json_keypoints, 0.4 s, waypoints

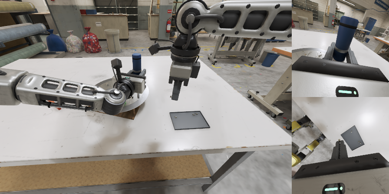R 415 -123 168, 0 0 -100, 93 -37 0, 2. L 577 -10 179, 93 -38 0, -38 -93 0, 34. Base. Head -4 38. Camera 126 -6 395, 79 -6 -62, -7 -100 0
{"right": {"points": [414.9, -123.1, 288.1, 404.8, -118.5, 168.2, 425.0, -126.6, 168.1]}, "left": {"points": [465.9, 35.3, 179.5, 567.1, -34.6, 179.0, 587.2, 15.0, 179.0]}, "base": [0.0, 0.0, 0.000], "head": [-0.072, 0.665]}

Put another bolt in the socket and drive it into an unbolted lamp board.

{"right": {"points": [415.2, -122.9, 288.0, 406.0, -118.6, 168.0, 424.5, -126.0, 168.0]}, "left": {"points": [467.0, 37.3, 178.8, 574.5, -17.1, 178.2, 582.0, 1.4, 177.8]}}
